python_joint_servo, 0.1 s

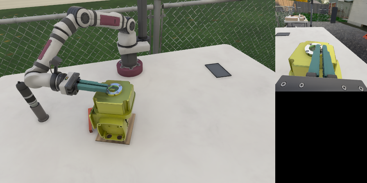R joints 47 63 63 12 137 -3, 431 -159 222, 31 94 -14, 95 -31 -2, 6. Camera 866 -125 561, -74 15 -65, 22 97 -4
arm.servo_j([0.825, 1.104, 1.098, 0.217, 2.397, -0.054])
arm.gripper.move(0.006)

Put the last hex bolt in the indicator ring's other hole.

arm.servo_j([0.825, 1.103, 1.105, 0.218, 2.393, -0.057])
arm.gripper.move(0.000)
